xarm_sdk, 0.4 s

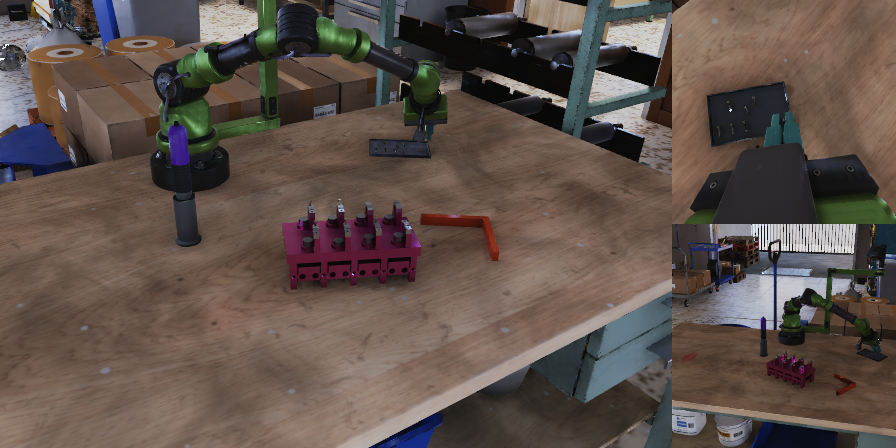R 181 517 61, -42 45 -79, 61 78 12, 6. Camera 1270 -463 631, -72 49 -49, 55 84 2
arm.set_servo_cartesian([181.3, 516.8, 61.2, 171.3, -37.2, 147.4])
arm.set_gripper_position(55)

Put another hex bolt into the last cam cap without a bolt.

arm.set_servo_cartesian([245.4, 465.1, 103.3, 169.7, -20.8, 150.6])
arm.set_gripper_position(0)
